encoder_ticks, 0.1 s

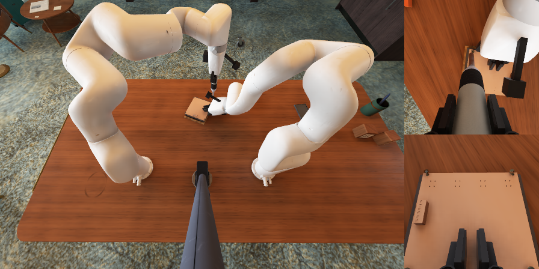R joints 12 12 22 144 130 28 -159, 413 -27 57, 31 71 -64, 92 -40 0, 10. L joints 48 17 -4 91 1 72 117, 466 -59 256, 0 0 -100, -96 26 0, 31. Camera -100 0 786, 42 0 -91, 0 -100 0
2184,2185,2303,3681,3524,2369,238,10,2589,2241,1997,3081,2063,2868,3385,31

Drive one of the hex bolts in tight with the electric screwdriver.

2185,2191,2303,3680,3526,2366,235,10,2589,2241,1997,3079,2063,2869,3385,0
